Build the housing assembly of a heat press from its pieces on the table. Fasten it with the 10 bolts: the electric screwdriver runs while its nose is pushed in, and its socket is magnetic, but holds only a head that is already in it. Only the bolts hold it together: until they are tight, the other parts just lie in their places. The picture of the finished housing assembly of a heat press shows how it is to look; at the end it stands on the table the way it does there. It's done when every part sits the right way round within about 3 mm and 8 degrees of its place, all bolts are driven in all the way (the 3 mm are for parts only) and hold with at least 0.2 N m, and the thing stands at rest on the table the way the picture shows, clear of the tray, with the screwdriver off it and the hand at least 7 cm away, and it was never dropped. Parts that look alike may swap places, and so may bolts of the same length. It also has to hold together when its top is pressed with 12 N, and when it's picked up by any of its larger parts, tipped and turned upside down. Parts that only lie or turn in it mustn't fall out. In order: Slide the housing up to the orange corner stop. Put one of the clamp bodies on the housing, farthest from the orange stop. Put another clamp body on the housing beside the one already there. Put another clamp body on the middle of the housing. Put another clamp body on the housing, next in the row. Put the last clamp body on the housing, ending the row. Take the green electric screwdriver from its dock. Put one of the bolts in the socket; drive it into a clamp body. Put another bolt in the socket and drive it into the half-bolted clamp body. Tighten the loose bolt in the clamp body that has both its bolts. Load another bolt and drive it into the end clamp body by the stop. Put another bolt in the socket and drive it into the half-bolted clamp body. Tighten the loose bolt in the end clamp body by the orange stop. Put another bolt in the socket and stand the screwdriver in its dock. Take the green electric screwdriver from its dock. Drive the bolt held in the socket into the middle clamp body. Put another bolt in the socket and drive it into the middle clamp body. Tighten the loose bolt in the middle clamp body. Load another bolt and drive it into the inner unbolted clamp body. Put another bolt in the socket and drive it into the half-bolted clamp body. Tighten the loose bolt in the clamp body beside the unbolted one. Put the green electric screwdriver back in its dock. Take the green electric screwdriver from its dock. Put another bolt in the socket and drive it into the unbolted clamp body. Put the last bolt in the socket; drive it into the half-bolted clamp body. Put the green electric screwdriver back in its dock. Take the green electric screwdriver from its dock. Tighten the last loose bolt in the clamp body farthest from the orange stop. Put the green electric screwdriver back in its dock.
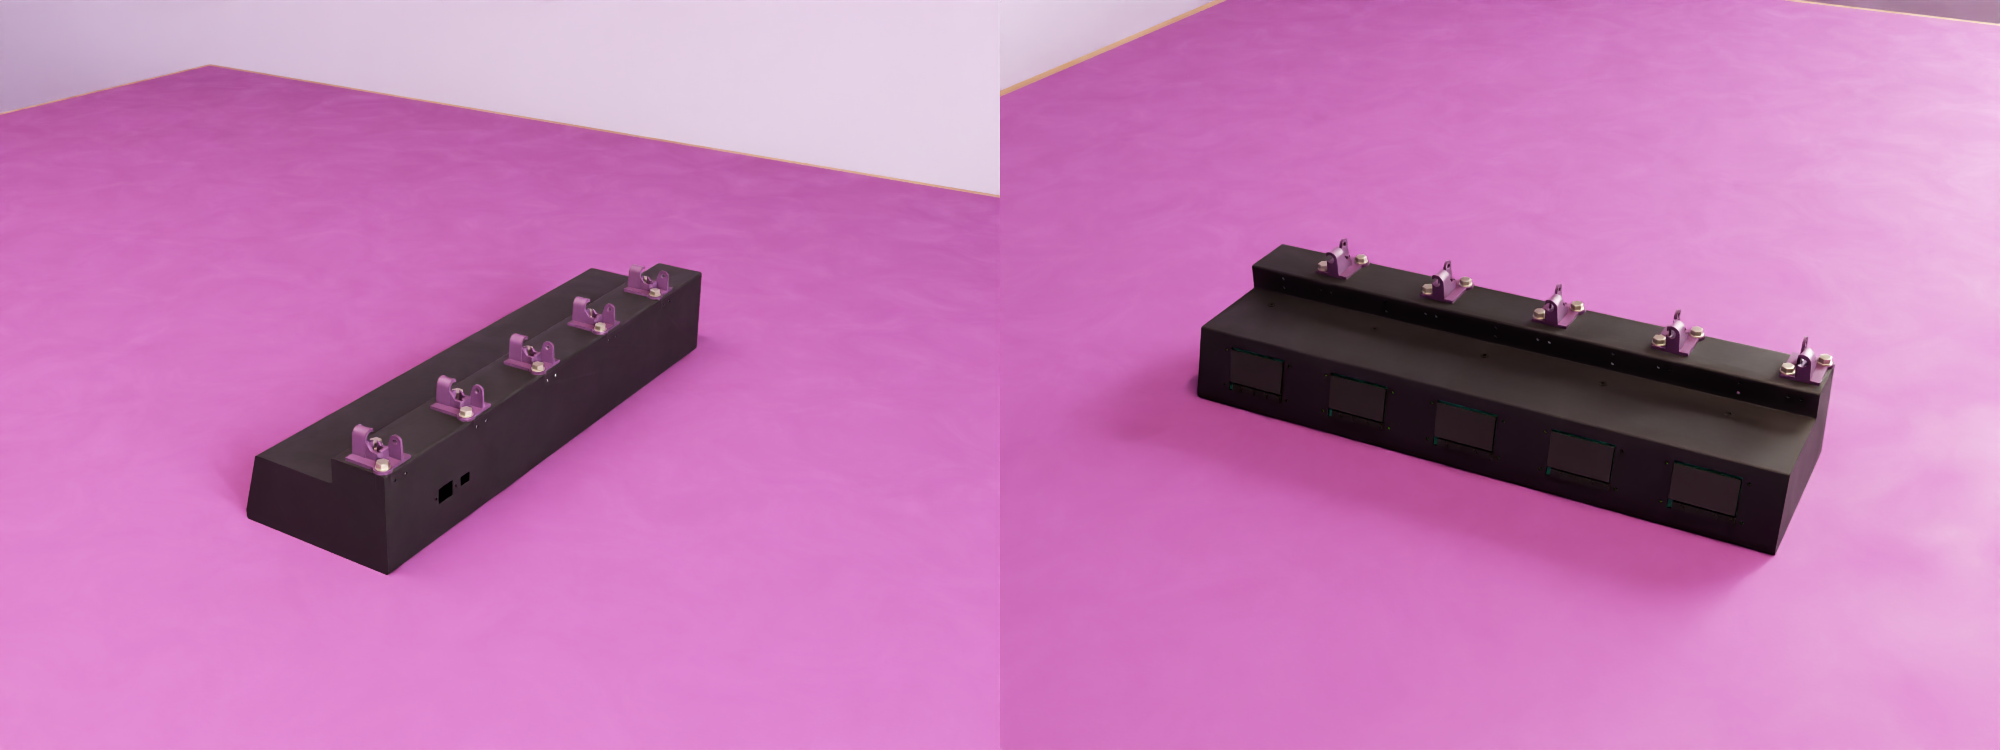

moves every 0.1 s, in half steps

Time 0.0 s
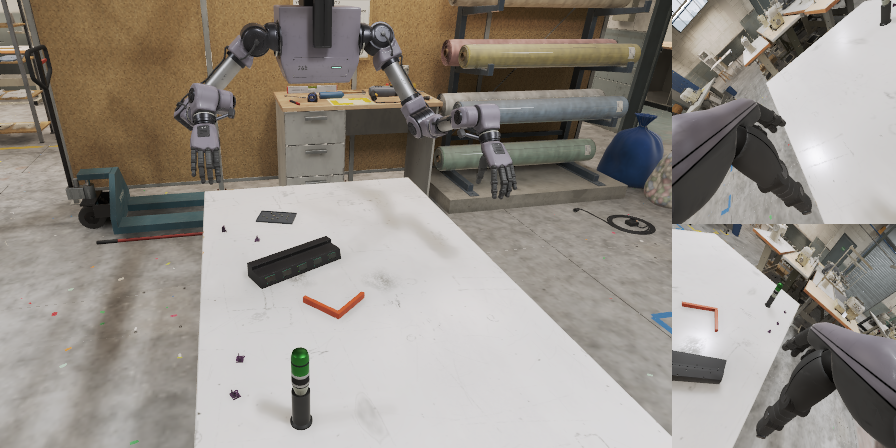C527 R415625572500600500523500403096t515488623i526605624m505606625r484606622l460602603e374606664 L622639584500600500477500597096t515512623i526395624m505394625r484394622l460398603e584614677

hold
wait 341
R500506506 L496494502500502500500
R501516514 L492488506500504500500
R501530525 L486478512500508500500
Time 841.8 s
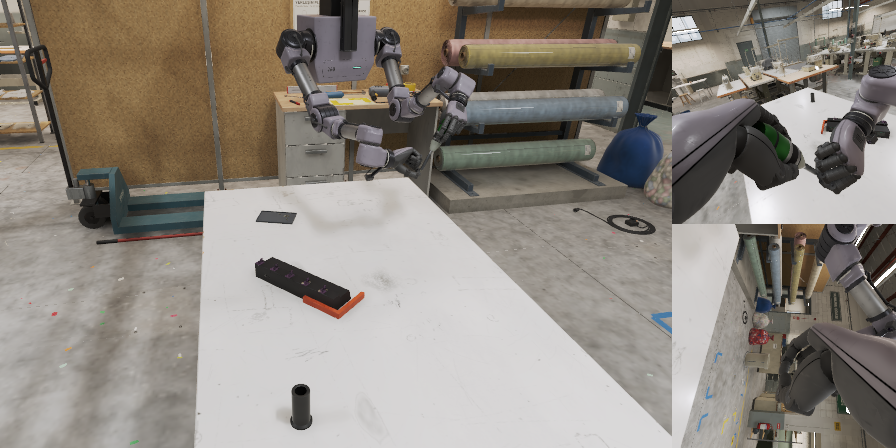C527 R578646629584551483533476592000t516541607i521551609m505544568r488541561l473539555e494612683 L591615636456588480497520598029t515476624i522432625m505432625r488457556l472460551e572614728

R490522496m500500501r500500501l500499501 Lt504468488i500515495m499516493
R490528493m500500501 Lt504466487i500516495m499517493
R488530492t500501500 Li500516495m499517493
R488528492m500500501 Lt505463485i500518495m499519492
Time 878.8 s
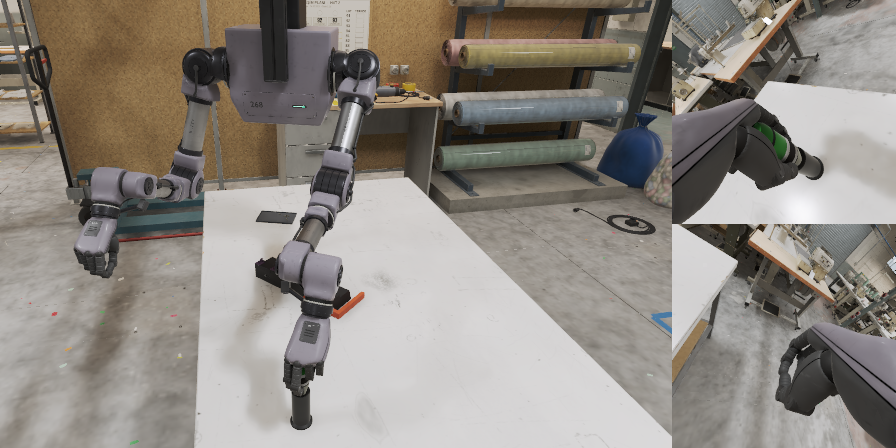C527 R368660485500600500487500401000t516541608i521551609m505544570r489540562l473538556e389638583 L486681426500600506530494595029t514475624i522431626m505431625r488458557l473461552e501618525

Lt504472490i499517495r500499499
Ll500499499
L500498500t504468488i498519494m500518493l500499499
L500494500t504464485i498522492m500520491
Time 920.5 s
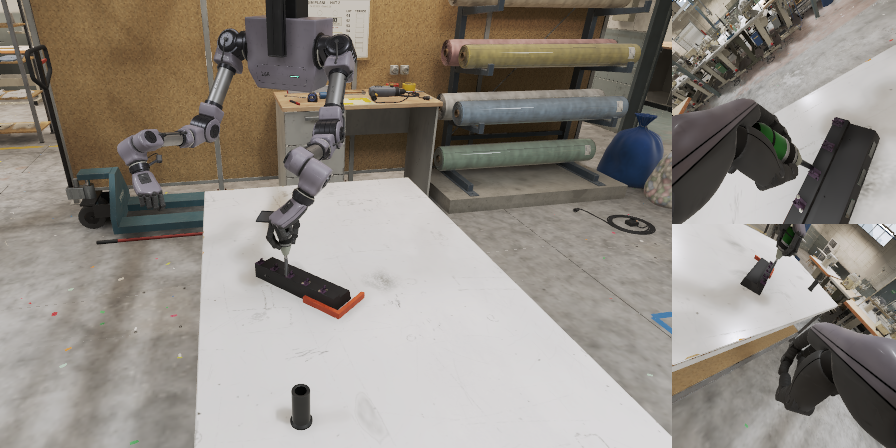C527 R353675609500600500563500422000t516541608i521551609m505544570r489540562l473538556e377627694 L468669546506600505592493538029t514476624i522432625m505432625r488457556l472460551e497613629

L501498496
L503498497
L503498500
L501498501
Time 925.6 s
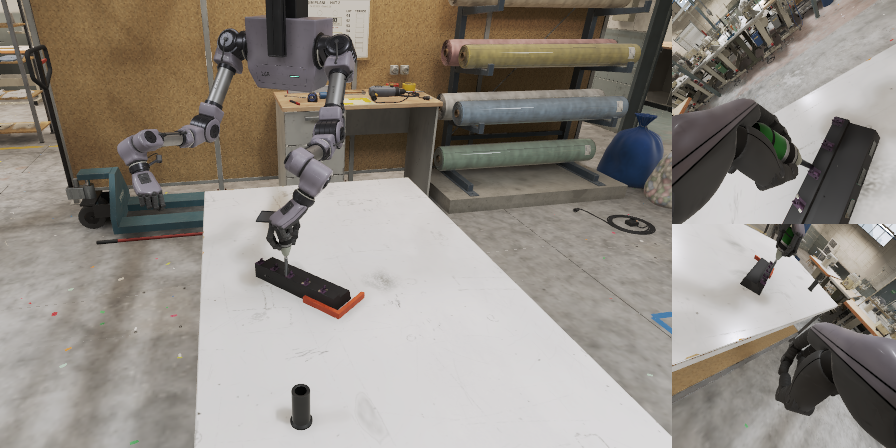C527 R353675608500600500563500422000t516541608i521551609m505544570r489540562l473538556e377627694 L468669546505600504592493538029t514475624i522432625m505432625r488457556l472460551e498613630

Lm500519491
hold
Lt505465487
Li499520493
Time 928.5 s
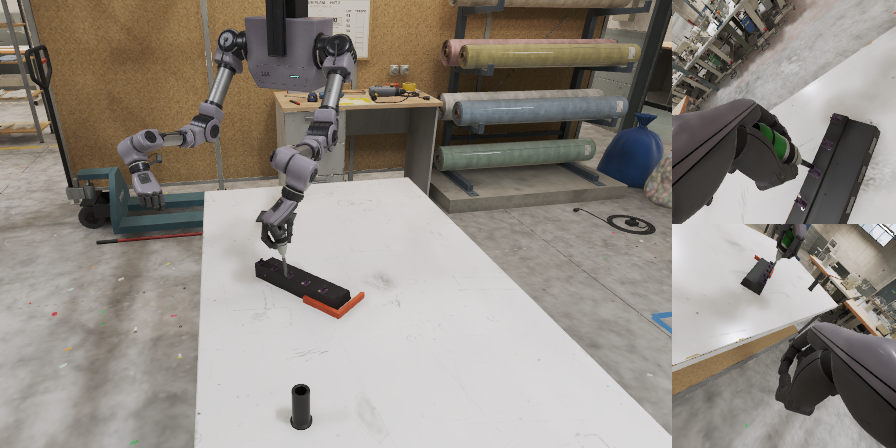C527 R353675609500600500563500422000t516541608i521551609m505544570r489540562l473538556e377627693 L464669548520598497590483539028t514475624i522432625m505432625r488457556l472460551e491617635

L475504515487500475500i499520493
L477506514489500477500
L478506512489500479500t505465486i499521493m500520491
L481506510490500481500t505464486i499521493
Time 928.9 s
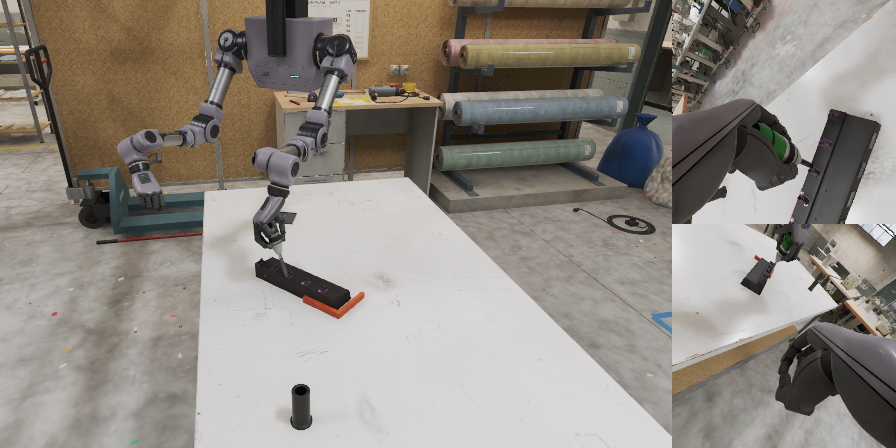C527 R353675609500600500563500422000t516541608i521551609m505544570r489540562l473538556e377627693 L460670550536593489587472541028t514475624i522432625m505432625r488457556l472460551e482619641

L486504506494500486500i499521493
L490498502i499521493
L494492500t504466487
L493484502t504467488i499520494m500519492
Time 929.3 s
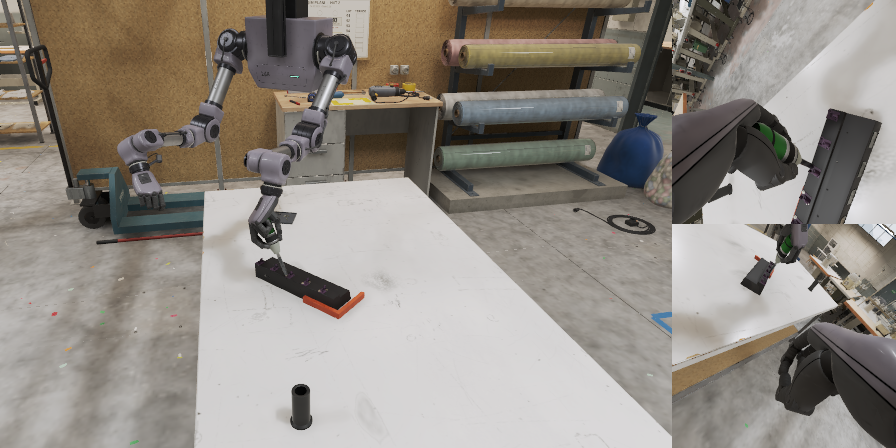C527 R353675609500600500563500422000t516541608i521551609m505544570r489540562l473538556e377627693 L458671551541590487585467542028t514475624i522432625m505432625r488457556l472460551e479619642

L493480502i499520494
L493480502t504468488i499519494
L494484500t504469489i499519494m500518492
Li499519494
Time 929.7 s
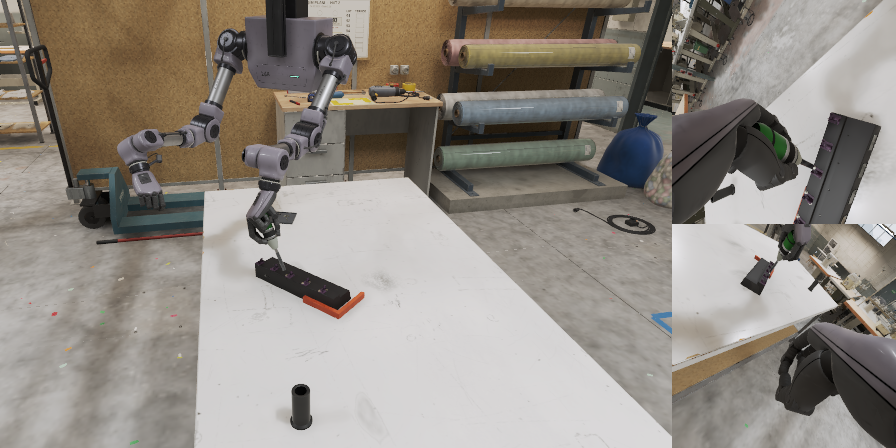C527 R353675609500600500563500422000t516541608i521551609m505544570r489540562l473538556e377627694 L456667552541590487585468542029t515475624i522432626m505432625r488457556l472460551e478619643

Lt504468488
Lt504469489i499519494
Lt504467488i499520493m500519492
Li499520493
Li499520493
hold
Li499520493
Lt504466487i499520493
Li499520493
Li499520493
Li499520493
Li499520493
Li499520493
Li499520493
Li499520493
Li499520493
Li499520493
Li499520493
Li499520493
Li499520493
Li499520493
Li499520493
Li499520493
Li499520493
Li499520493
Li499520493
Li499520493
Li499520493
Lt503466487i499520493
Li499520493
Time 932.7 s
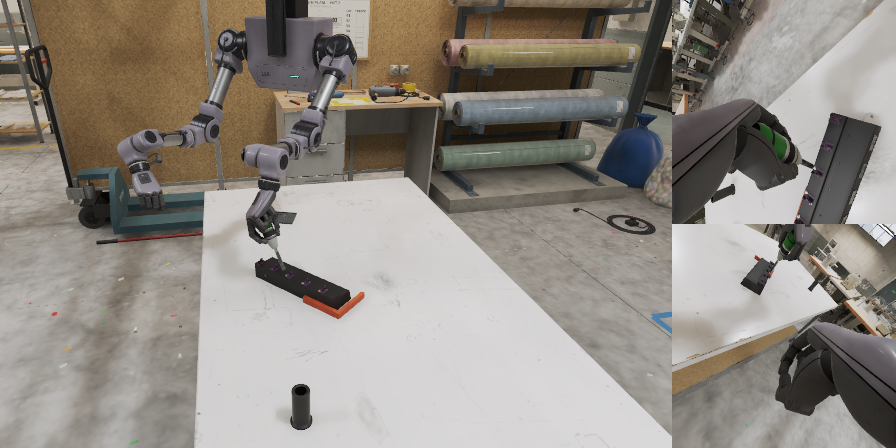C527 R353675609500600500563500422000t516541608i521551609m505544570r489540562l473538556e377627694 L456667552541590487585467542029t515475624i522432625m505432625r488457556l472460551e478619643

Li499520493
Lt504466487i499520493
Li499520493
Li499520493
Li499520493
Li499520493
Li499520493
Li499520493
Li499520493
Li499520493
Li499520493
Li499520493
Lt505466487i499520493
Li499520493
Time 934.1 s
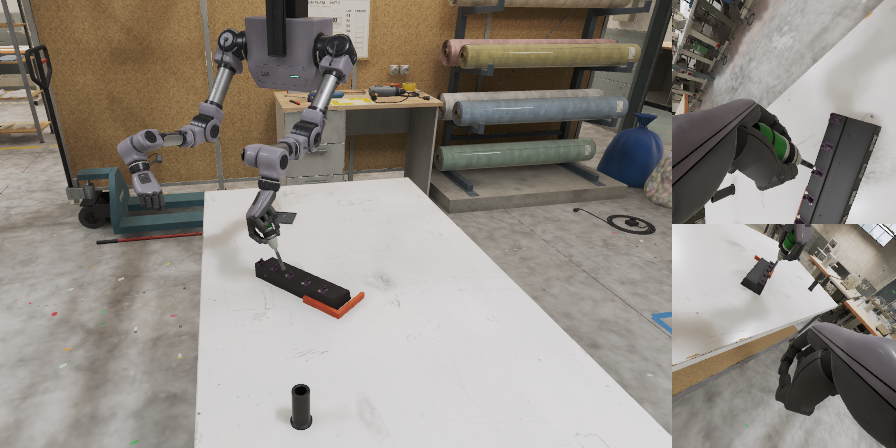C527 R353675609500600500563500422000t516541608i521551609m505544570r489540562l473538556e377627694 L456667552541590487585467542029t514475624i522432625m505432625r488457556l472460551e478619643

Li499520493
Li499520493
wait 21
Li499521493
Li499521493
Li499521493
Li499520493
Li499520493
Li499520493
hold
hold
Li499521493
Li499521493
Li499521493
R499500501500502500500 L499494499i499520493
R497500506500506500500t500498500i500502500m500500502r500500501l500500501 L499488499i499520493
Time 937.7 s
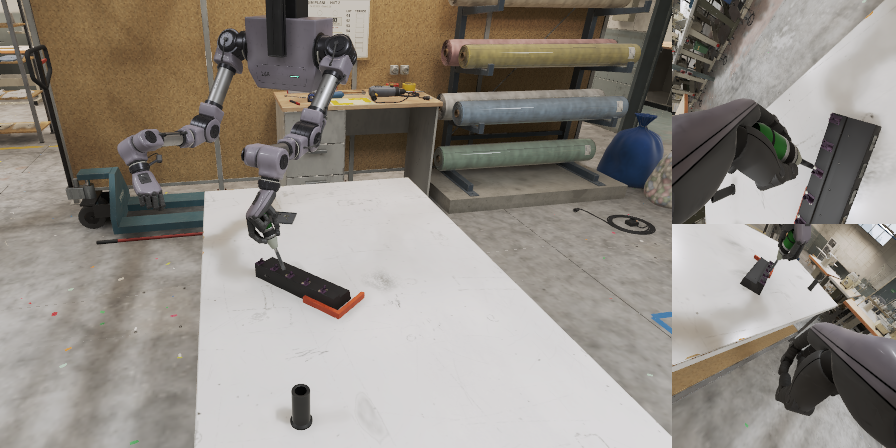C527 R353675609500600500562500421000t516541608i521551609m505544570r489540562l473538557e377627694 L456666552541590487585467542029t515475624i522432625m505432625r488457556l472460551e478619643

R496502510500514500500t500496500i501505500m500500504r500500503l500500502 L499480499i499520493
R494502516501524501500t500495501i501506501m500500504r500500504l500500503 L499470499500502500500
R494504522500530503500 L497462500i499521493
R493506526500534503500i500502500r500500501 L496460502502504504500i499521493
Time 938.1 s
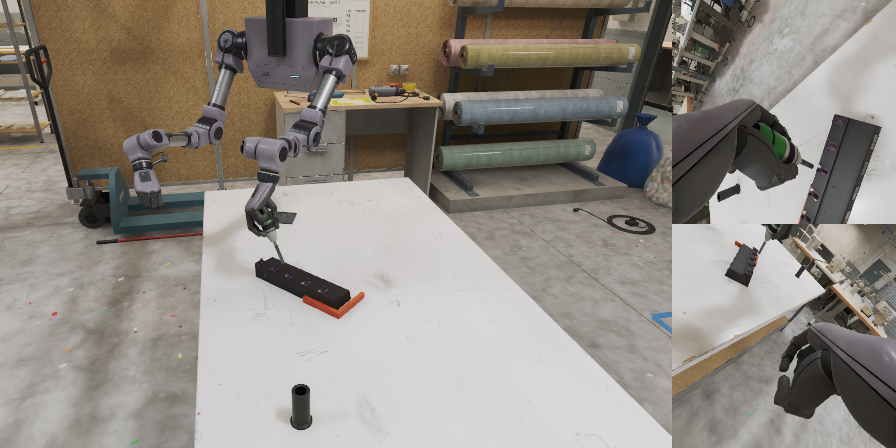C527 R351676613499600501546501411000t516536608i522557610m505544574r489540566l473538559e379631700 L456660552541590486585468541029t515475624i522432625m505432625r488457556l472460551e477618642

R493506529501538501500 L490464505503506506500i499521493
R493506529501538501500 L485470505505510507500i499520493
R490506529500538503500 L479474505505512510500i499520493
R490506529500538503500 L479478505506512511500i499520493
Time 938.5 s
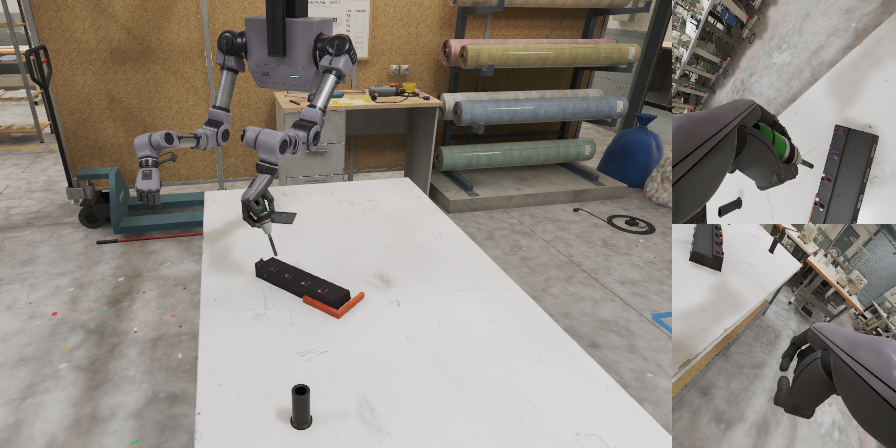C527 R349677619498600502519502402000t516536609i522557609m505544574r489540566l473538560e384636709 L452654553534593486590472533029t515475624i522432625m505432625r488457556l472460551e477617641

R490504529500538503500 L478478507505514512500
R489502527500538503500 L476476505505514512500i499521493
R487502526501538501500 L476476508506514511500i499521493
R489504527501538501500 L478474510506512511500i499521493
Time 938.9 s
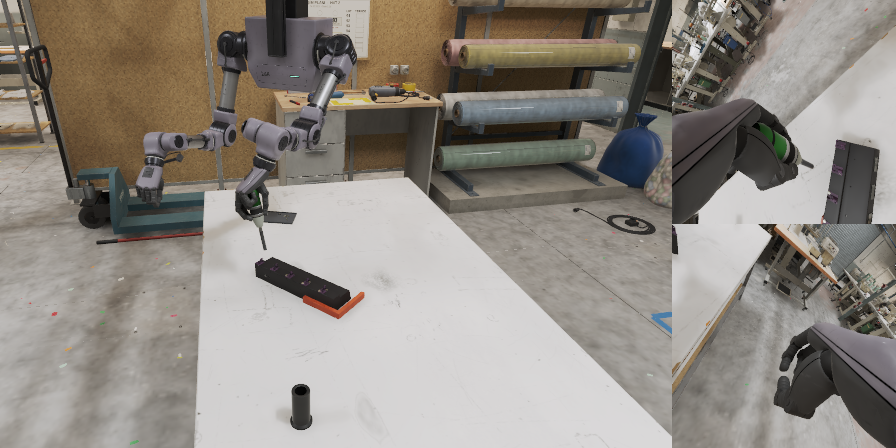C527 R347678625498600503490503401000t516536609i522557609m505544574r489540566l473538560e388638716 L446650555524596487595479522029t515475624i522432625m505432625r488457556l472460551e477615639

R489504527500536503500 L479474508505512512500i499520493
R490504529502536504500 L479474508505514512500i499520493
R490504526502538504500 L478474507506514511500t504467488i499520493
R490502526500538503500 L479472505506512511500i499520493
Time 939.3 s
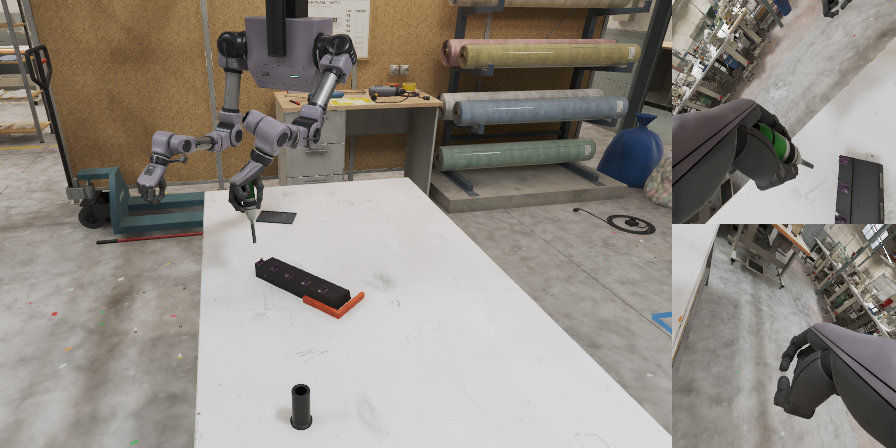C527 R344679632497600504462502407000t516536609i522557609m505544574r489540566l473538560e394640721 L441645557515598489598487512029t514475624i522432625m505432625r488457556l472460551e477614637

R490504529501538501500 L481474507506512511500i499520493
R490504532501538501500 L479476505505514512500i499520493
R490506529501536501500 L478478504505514512500i499520493
R490506526502536504500 L479478505506512511500i499520493
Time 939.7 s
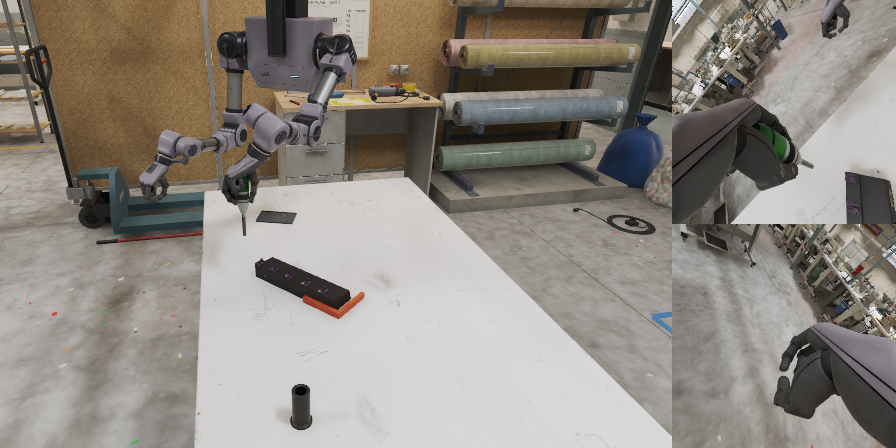C527 R342679638497600505438503422000t516536609i522557609m505544574r489540566l473538560e398641724 L437640558505600492600495502029t514475624i522432625m505432625r488457556l472460551e477611634

R489506527502538504500 L479476505505512510500i499520493
R492504527501538501500 L482476505503512511500i499520493
R492504527501538501500 L481476507505514512500i499520493
R492504527503538503500 L478476507506514511500i499520493
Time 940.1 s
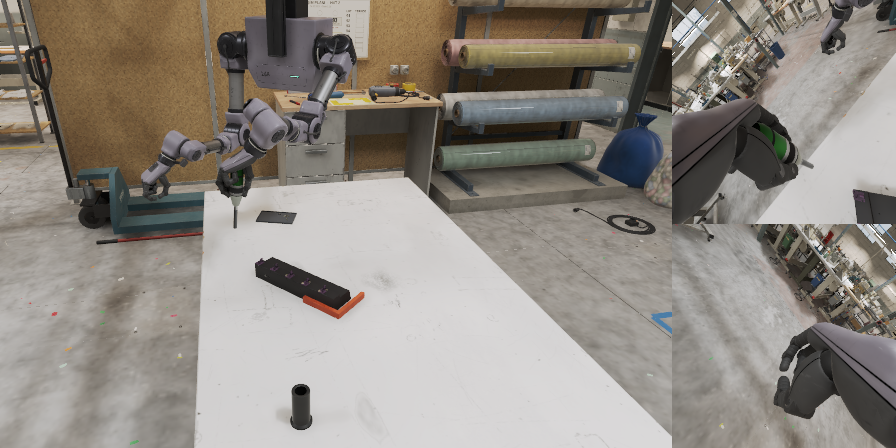C527 R340680645498600507418502442000t516536609i522557609m505544574r489540566l473538560e401641725 L432635560496600495600503492029t514475624i522432625m505432625r488457556l472460551e478609632

R492506527503536503500 L478474507506512511500i499520493
R489506527500538503500 L478474507506512511500i499520493
R487506529500538503500 L478474507505514512500i499520493
R489504527501536501500 L478476507505514512500i499520493
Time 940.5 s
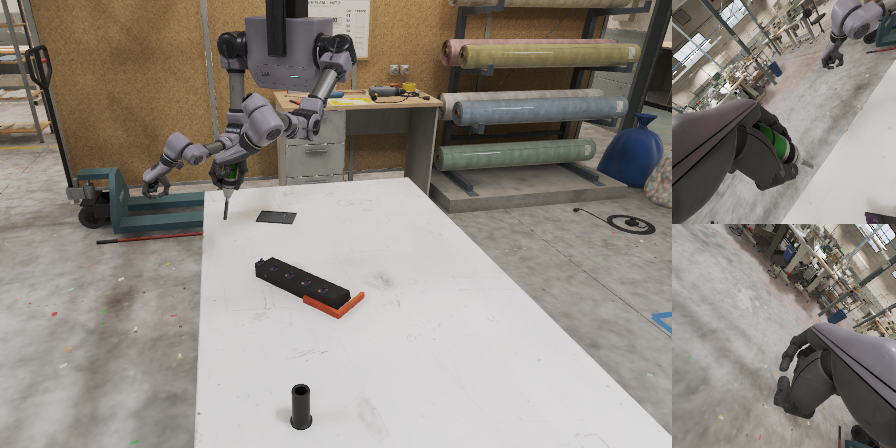C527 R338682651498600508405501468000t516536609i522557609m505544574r489540566l473538560e403641726 L427630562487599500598512482029t514475624i522432625m505432625r488457556l472460551e477605629

R489504527501538501500 L478476507506514511500i499520493
R489504527503538503500 L478474507506512511500i499520493
R490504529503538503500 L479476505505512512500i499520493
R490504529500538503500 L479476505505514512500i499520493
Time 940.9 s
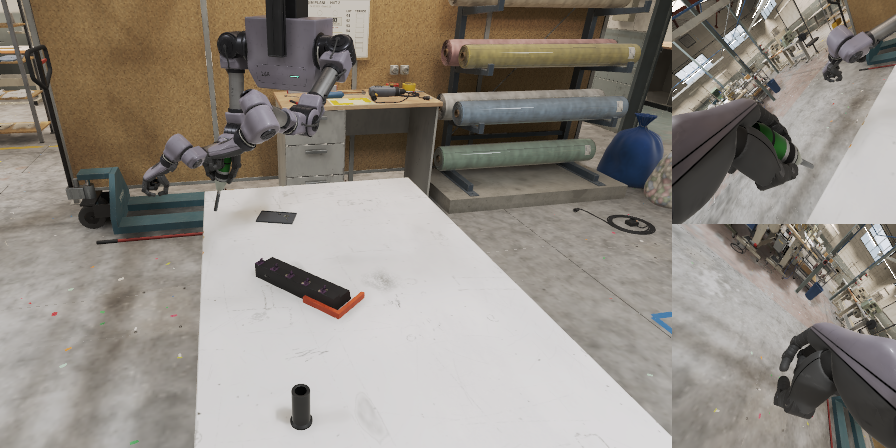C527 R336683657499600509400500496000t516536609i522557609m505544574r489540566l473538560e402641725 L422626564479598506594521474029t514475624i522432625m505432625r488457556l472460551e476601626

R490504529500538503500 L478478507506514511500i499520493
R490504529501536501500 L478476507505512510500i499520493
R490504529501536501500 L479476508505512512500i499520493
R490504529501538501500 L481478507505514512500i499520493
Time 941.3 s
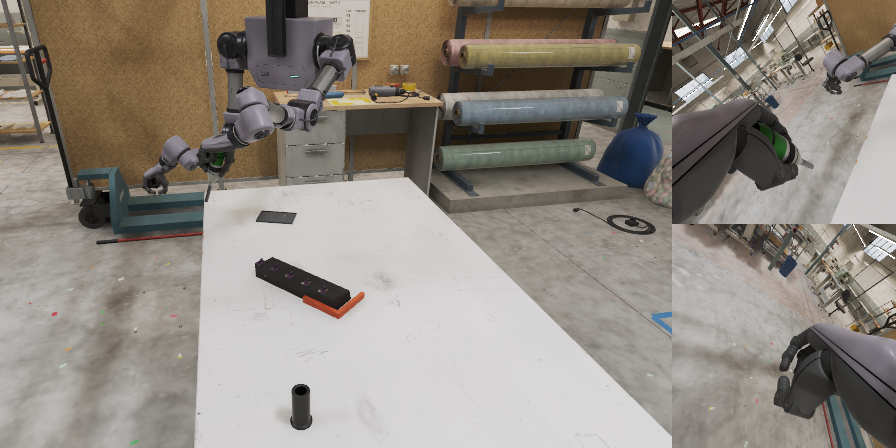C527 R334684664500600509403498524000t516536609i522557609m505544574r489540566l473538560e400641724 L417621566472595512589530465029t514475624i522432625m505432625r488457556l472460551e475595624

R490504526501536501500 L480480504505512510500i499520493
R488504522501532501500 L479480503505512510500i499520493
R491502519501528501500 L482482502503510508500i499520493
R495500512501520501500 L489486503503506506500i499520493
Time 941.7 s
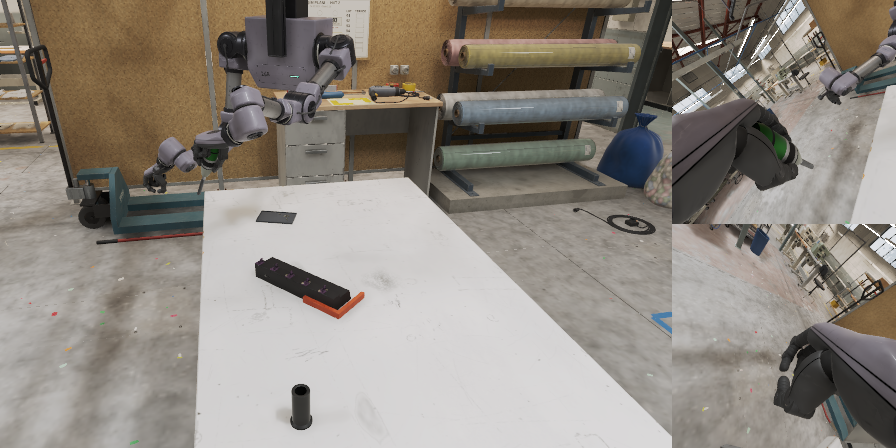C527 R332684669501600510411497546000t516536609i522557609m505544574r489540566l473538560e396640723 L412617567467593517584537459029t514475624i522432625m505432625r488457556l472460551e474588621

R496500507501512501500 L493490502502504504500i499520493
Li499520493
Li499520493
Li499520493
Li499520493
Li499520493
Li499520493
Li499520493
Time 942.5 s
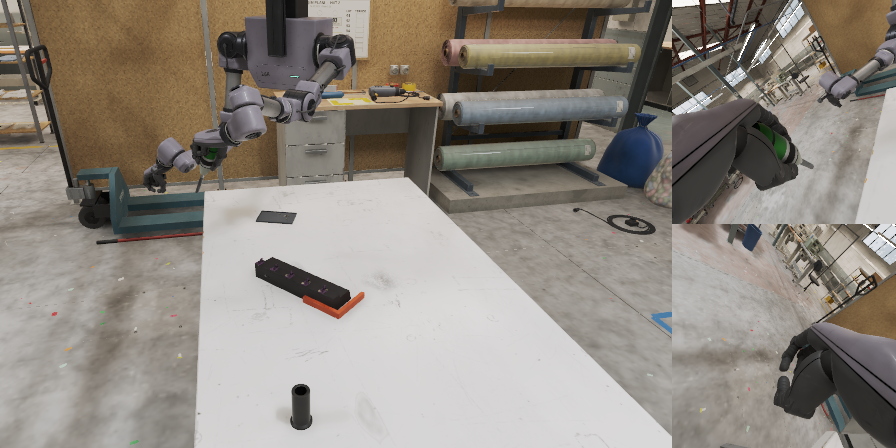C527 R331684669501599510413496549000t516536609i522557609m505544574r489540566l473538560e395640722 L412617567466592518582538459029t514475624i522432625m505432625r488457556l472460551e474587620

Li499520493 B497502505
Li499520493 B491505514
R504502501 Li499520493 B484509525
Li499520493 B477512536
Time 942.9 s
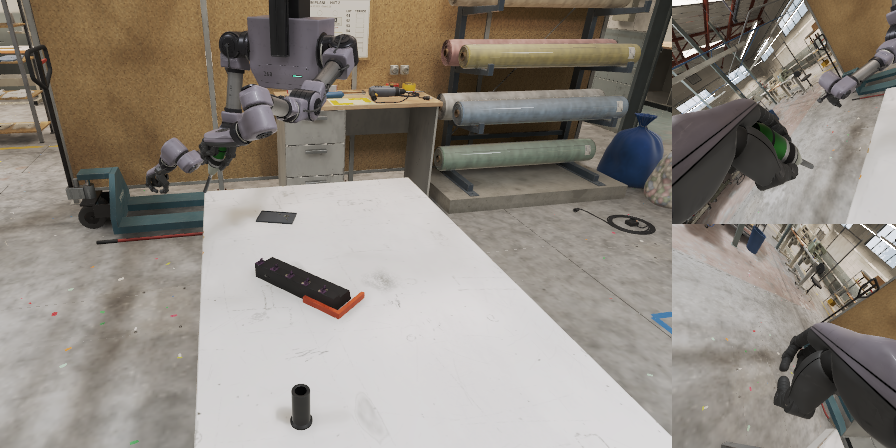C527 R336684667501599510411496545000t516536609i522557609m505544574r489540566l473538560e398640722 L421616568465592517584538462029t514475624i522432625m505432625r488457556l472460551e481587623

Li499520493 B471515545
Li499520493 B465518554
Li499520493 B460521563
Li499520493 B456522569
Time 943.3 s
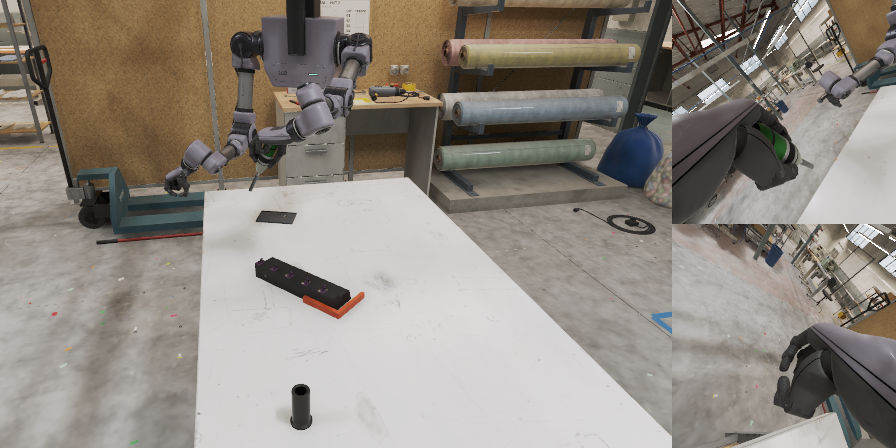C527 R359684659499599511405496531000t516536609i522557609m505544574r489540566l473538560e411640724 L457616575463592511589538475029t514475624i522432625m505432625r488457556l472460551e508587639

Li499520493 B453524574
Li499520493 B450525577
Li499520493 B448525580
Li499520493 B448525580
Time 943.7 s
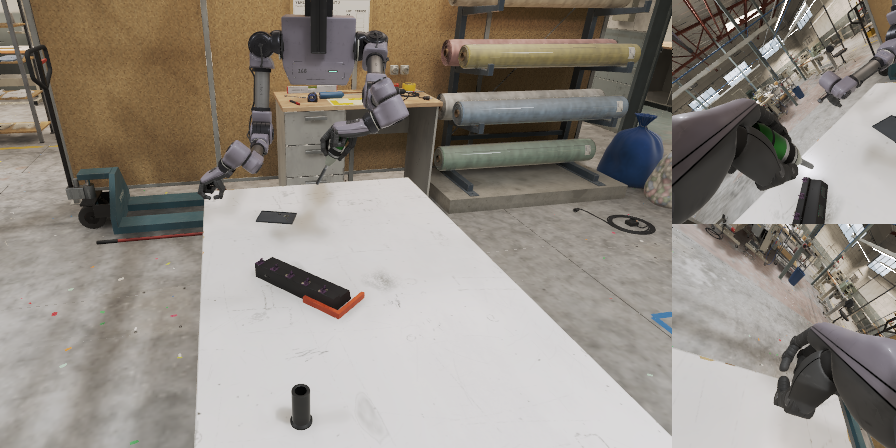C527 R393684655497599510400496508000t516536609i522557609m505544574r489540566l473538560e429640729 L509616595462592502592538497029t514475624i522432625m505432625r488457556l472460551e543587669

Li499520493 B450524578
Li499520493 B452524575
L499498499i499520493 B454523572
Li499520493 B458521566
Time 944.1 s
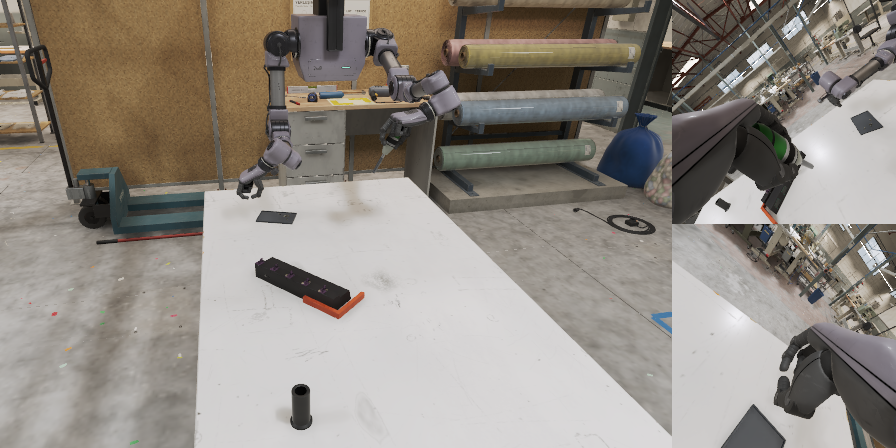C527 R427685659494599509401496485000t516536609i522557609m505544574r489540566l473538560e445640739 L553617627462592493591538518029t514475624i522432625m505432625r488457556l472460551e569587706

Li499520493 B461519561
Li499520493 B467517551
Li499520493 B473515542
Li499520493 B480511532
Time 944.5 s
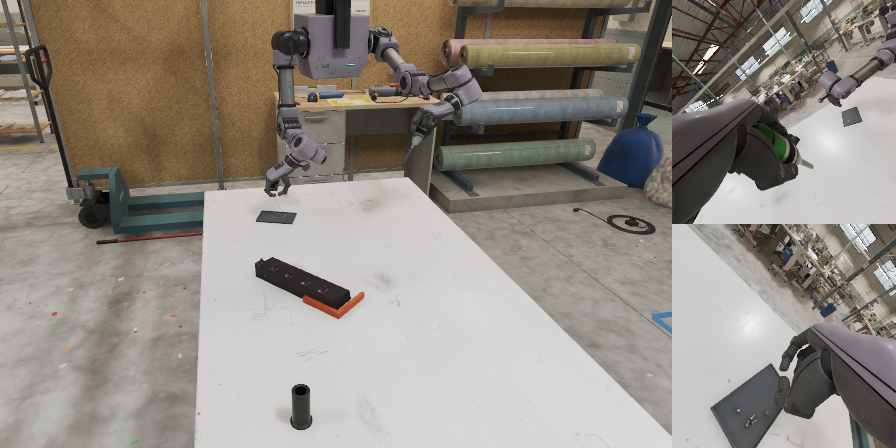C527 R450685666493599508405496469000t516536609i522557609m505544574r489540566l473538560e455640748 L579617655464592487587539532028t514475624i522432625m505432625r488457556l472460551e583587736

Li499520493 B486508523
Li499520493 B493504512
Li499520493
Li499520493
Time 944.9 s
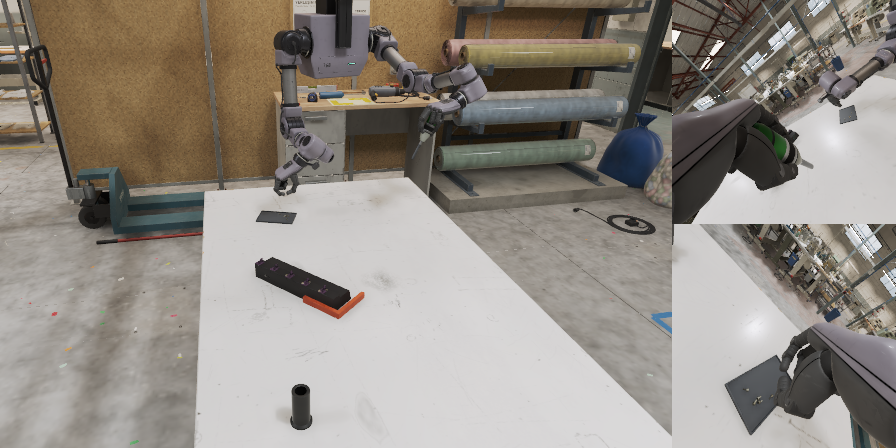C527 R455684668493599508406496465000t516536609i522557609m505544574r489540566l473538560e457640751 L586617663464592486585539536028t514475624i522432625m505432625r488457556l472460551e585587744

Li499520493
Li499520493
Li499520493
Li499520493
Li499520493
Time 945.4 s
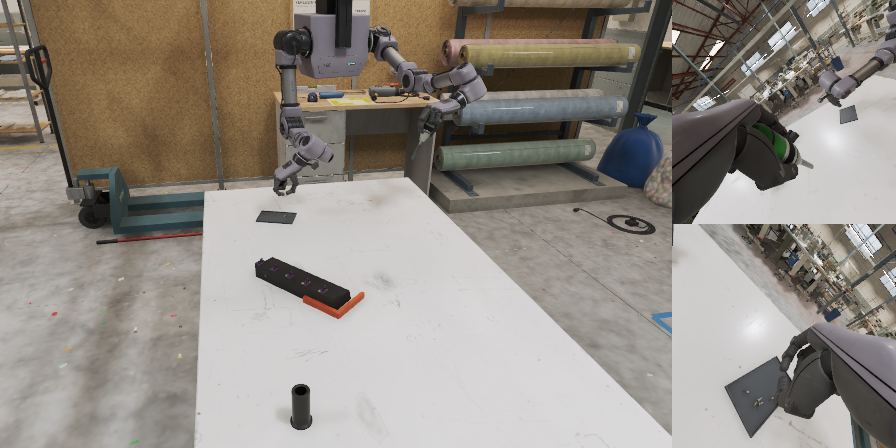C527 R455684668493599508406496465000t516536609i522557609m505544574r489540566l473538560e457640751 L585617662464592486585538536028t514475624i522432625m505432625r488457556l472460551e585587744

Li499520493
Li499520493
Li499520493
Li499520493
Li499520493
Li499520493
Li499520493
Li499520493
Li499520493
Li499520493
Li499520493
Li499520493
Li499520493
Li499520493
R500506500 Li499520493
R500516503 Li499520493
R500530506 Li499520493
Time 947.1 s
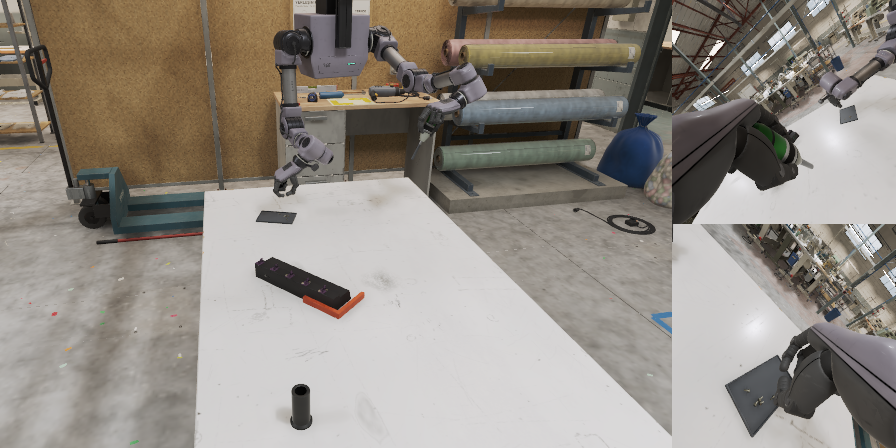C527 R455687668493599508406496465000t516536609i522557609m505544574r489540566l473538560e457640751 L585617662464592486585538536028t514475624i522432625m505432625r488457556l472460551e585587744

R500548506 Li499520493
R499562507 Li499520493
R499566507500498500500 Li499520493
R500556503 Li499520493
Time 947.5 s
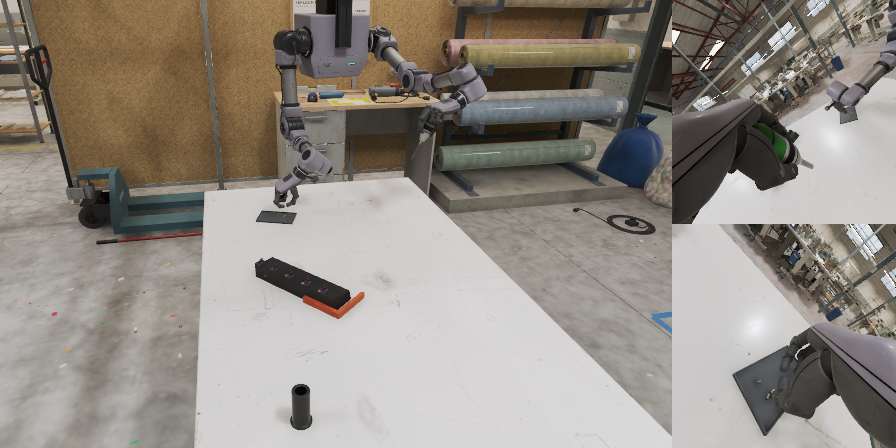C527 R455700670493599508407496464000t516536609i522557609m505544574r489540566l473538560e457641752 L585617662464592486585538536028t514475624i522432625m505432625r488457556l472460551e585587744

R500540500 Li499520493
R501518499 Li499520493
Li499520493
Li499520493
Li499520493
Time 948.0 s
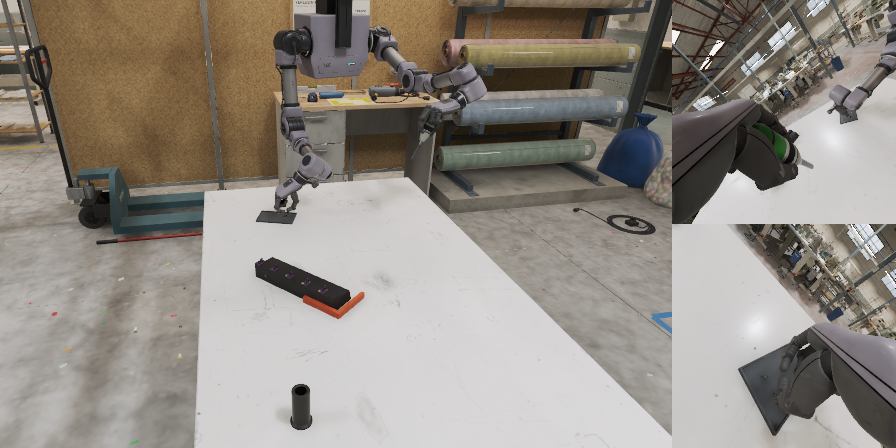C527 R455704670493599508407496464000t516536609i522557609m505544574r489540566l473538560e458640751 L585617662464592486585538536028t514475624i522432625m505432625r488457556l472460551e585587744

Li499520493
Li499520493
Li499520493
Li499520493
Li499520493
Li499520493
Li499520493
Li499520493
Li499520493
Li499520493
Li499520493
R503504497 Li499520493
R504510493 Li499520493
R506516487 Li499520493
R506520484 Li499520493
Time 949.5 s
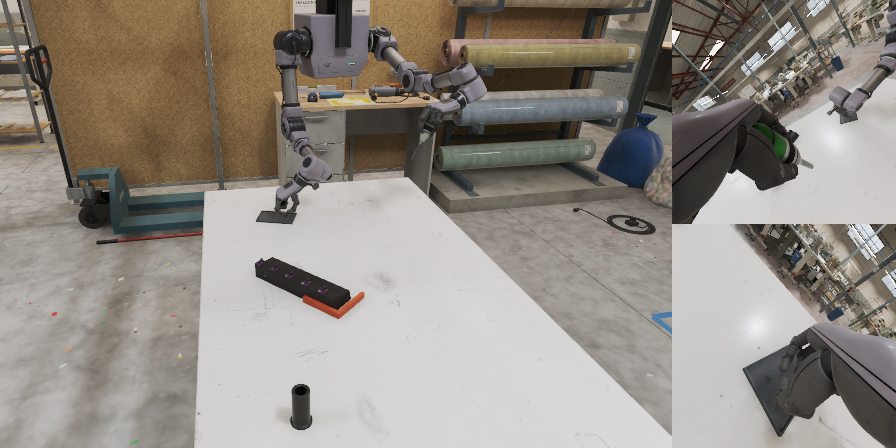C527 R456706668493599508407496464000t516536609i522557609m505544574r489540566l473538560e459640750 L585617662464592486585538536028t514475624i522432625m505432625r488457556l472460551e585587744

R506520487 Li499520493
R504518493 Li499520493
R503514497 Li499520493
R501510499 Li499520493
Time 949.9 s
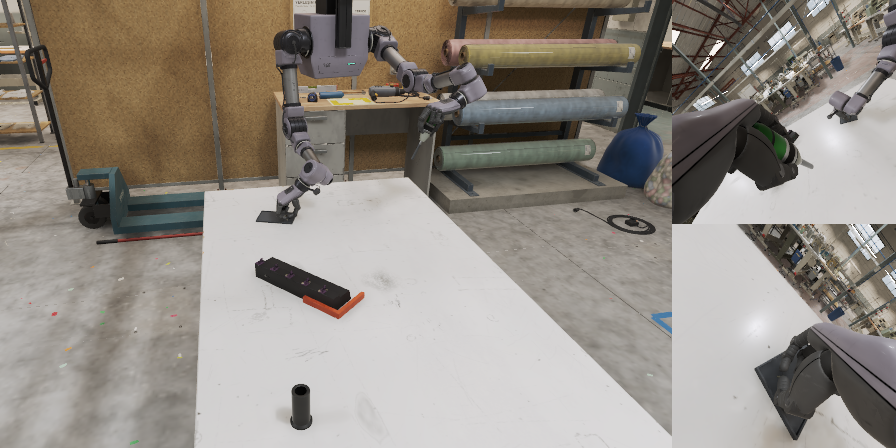C527 R457710666493599508407496464000t516536609i522557609m505544574r489540566l473538560e460639747 L585617662464592486585538536028t514475624i522432625m505432625r488457556l472460551e585587744

R503504500 Li499520493
Li499520493
Li499520493
Li499520493
Li499520493
Li499520493
Li499520493
Li499520493
Li499520493
R501502499 Li499520493
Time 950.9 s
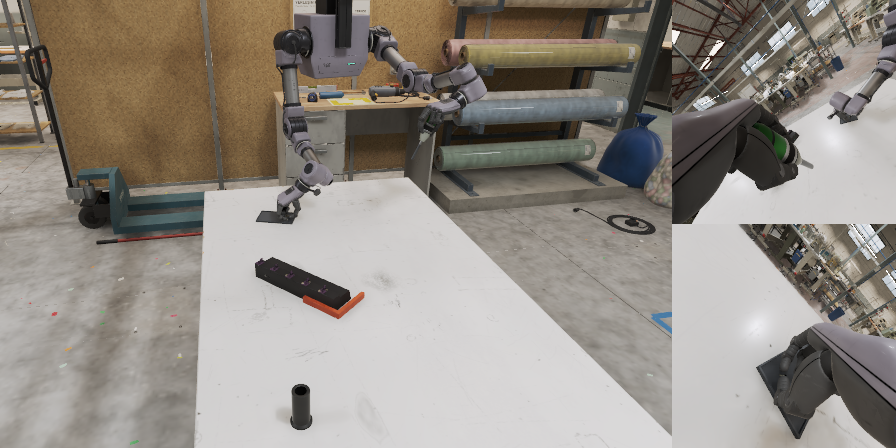C527 R457710666493599508407496464000t516536609i522557609m505544574r489540566l473538560e461639747 L585617662464592486585538536028t514475624i522432625m505432625r488457556l472460551e585587744

Li499520493
R500502500 Li499520493
R500504500 Li499520493
R499504499 Li499520493
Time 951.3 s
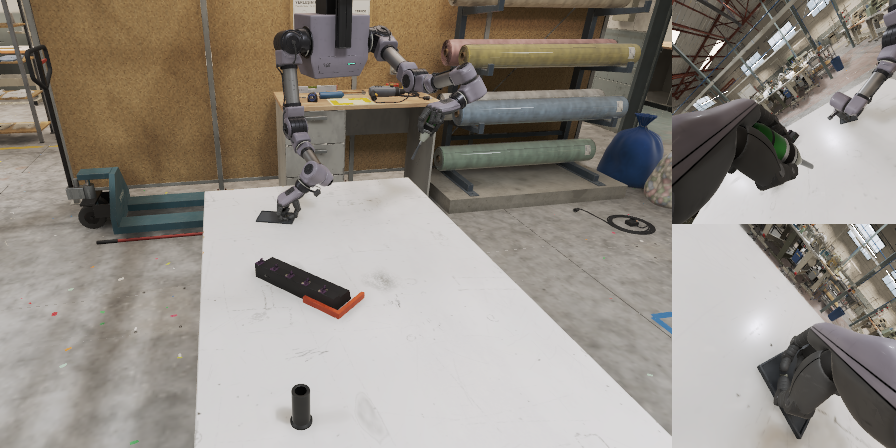C527 R457711667493599508407496464000t516536609i522557609m505544574r489540566l473538560e461639746 L585617662464592486585538536028t514475624i522432625m505432625r488457556l472460551e585587744

Li499520493
Li499520493
R501502501 Li499520493
Li499520493
Li499520493
R503504500 Li499520493
Li499520493
R500500500 Li499520493
Rt500498501 Li499520493
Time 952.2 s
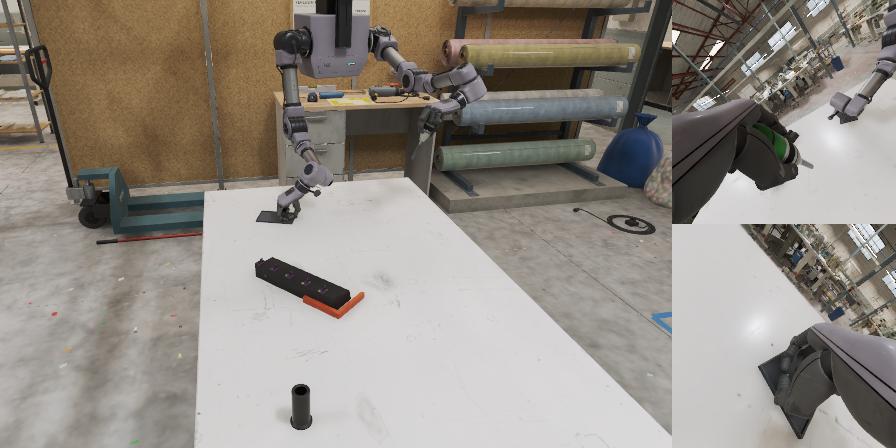C527 R457711666493599508407496464000t516536608i522557609m505544574r489540566l473538560e461639746 L585617662464592486585538536028t514475624i522432625m505432625r488457556l472460551e585587744

Li499520493
Li499520493
Rt499498501 Li499520493
Li499520493
Li499520493
Li499520493
Rt500498501 Li499520493
Li499520493
R501502501 Li499520493
Rt500503501i500497501 Li499520493
Rt500504500i500496500 Li499520493
Rt500504500i499495500 Li499520493
Rt500504500i499495500 Li499520493
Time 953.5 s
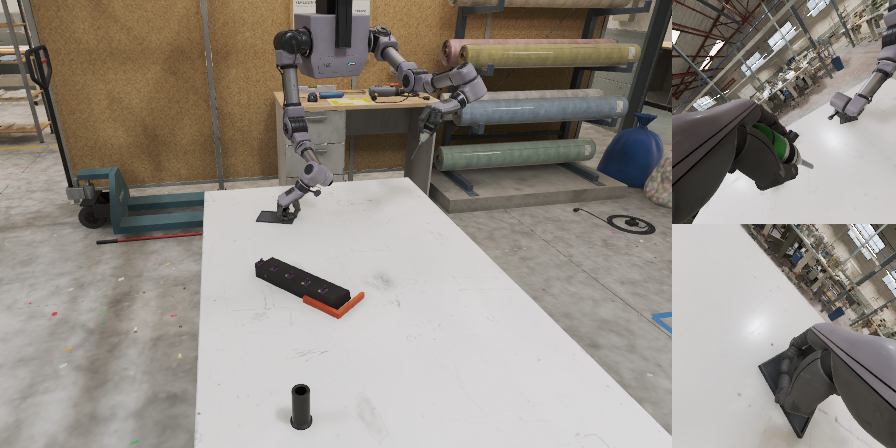C527 R457711666493599508407496464000t515539608i521553609m505544574r489540566l473538560e461639746 L585617662464592486585538536028t514475624i522432625m505432625r488457556l472460551e585587744

Li499520493
Rt500499500i500500499 Li499520493
Rt501501499i500499499m500500498r500500498l500500498 Li499520493
Rm500500497r500500497 Li499520493
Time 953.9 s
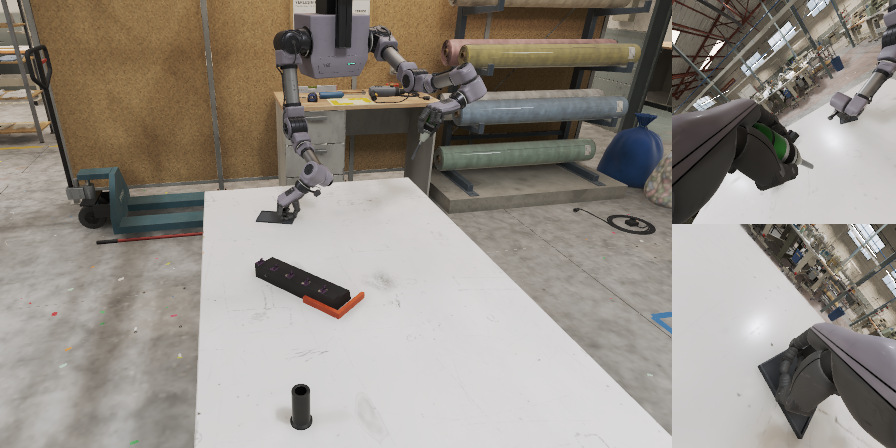C527 R457711666493599508407496464000t515540608i521552609m505544574r489540566l473538559e461639746 L585617662464592486585538536028t514475624i522432625m505432625r488457556l472460551e585587744

Ri500497499m500500497r500500497l500500497 Li499520493
Rt501502499m500500497r500500497 Li499520493
Rm500500497r500501498l500500498 Li499520493
Rr500501498 Li499520493
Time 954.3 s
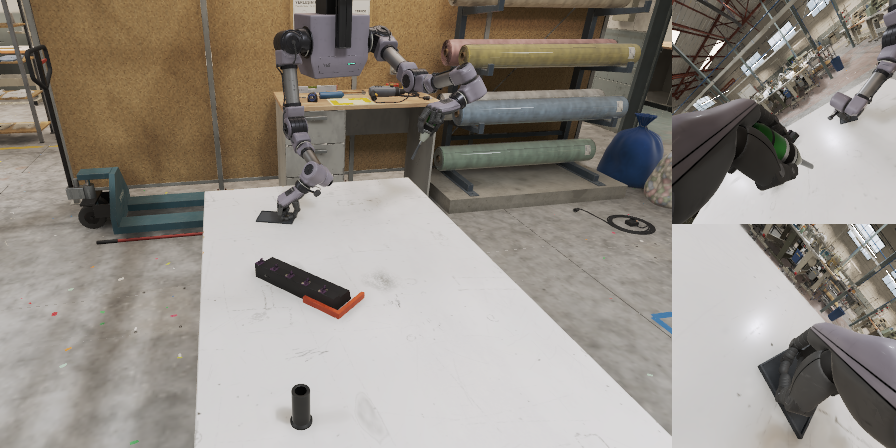C527 R457711666493599508407496464000t515540608i521551609m505544570r489540562l473538556e461639746 L585617662464592486585538536028t514475624i522432625m505432625r488457556l472460551e585587744

R500500500t501504498i500496498m500500498r500501498l500501498 Li499520493
R500498500m500500498 Li499520493
R500494500 Li499520493
R500488500r500500499l500500499 Li499520493
